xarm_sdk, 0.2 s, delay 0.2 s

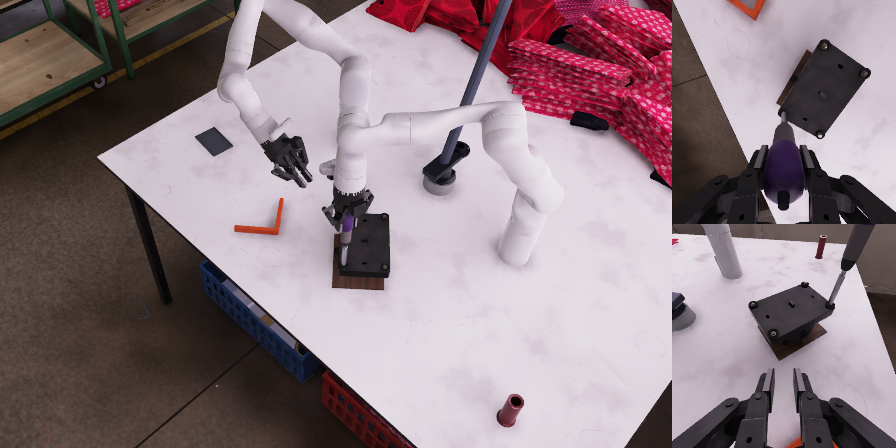R 419 -192 200, -13 73 -67, 98 17 0, 21. L 503 52 292, 0 0 -100, -95 30 0, 34. Camera 1298 722 1573, -47 -42 -78, -69 72 3
right.set_servo_cartesian([419.5, -192.0, 200.4, -179.8, -47.9, 99.9])
right.set_gripper_position(209)
left.set_servo_cartesian([503.2, 51.7, 292.0, -180.0, 0.1, -107.5])
left.set_gripper_position(340)

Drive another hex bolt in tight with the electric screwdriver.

right.set_servo_cartesian([419.5, -192.1, 200.5, -179.8, -47.9, 99.9])
left.set_servo_cartesian([501.7, 52.2, 290.4, -180.2, -0.2, -89.1])
left.set_gripper_position(199)
